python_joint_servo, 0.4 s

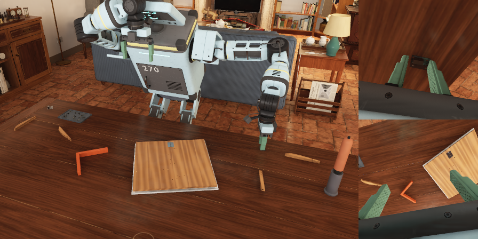R joints 143 2 -70 79 -71 113 -95, 429 42 382, 0 0 -100, 0 100 0, 110. L joints 55 100 -50 102 -85 64 -72, 353 592 25, 0 0 -100, -97 -24 1, 36. Torso joints 354. Base. Camera 1526 624 784, -82 -29 -50, -34 94 1
right.servo_j([2.490, 0.031, -1.217, 1.381, -1.235, 1.979, -1.653])
right.gripper.move(0.110)
left.servo_j([0.966, 1.751, -0.874, 1.776, -1.483, 1.117, -1.254])
left.gripper.move(0.036)
torso.move(0.354)
base.move(0.000, 0.000, 0.000)

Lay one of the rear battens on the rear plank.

left.servo_j([0.957, 1.739, -0.882, 1.770, -1.496, 1.099, -1.249])
